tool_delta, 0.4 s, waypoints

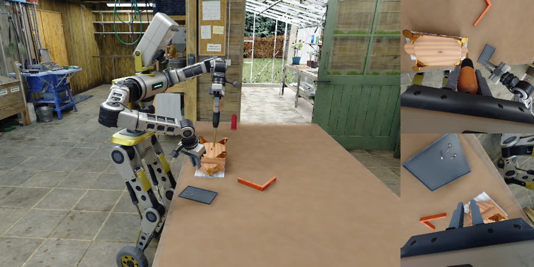R -16 533 1127, 19 92 34, -80 -5 59, 17. L 81 332 1309, -7 95 -30, -20 -31 -93, 34. Base. Camera 646, 0 32 95, 100 0 0

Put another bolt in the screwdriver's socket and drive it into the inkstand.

R576470530511537528505 L522508518527507485490 B500500500
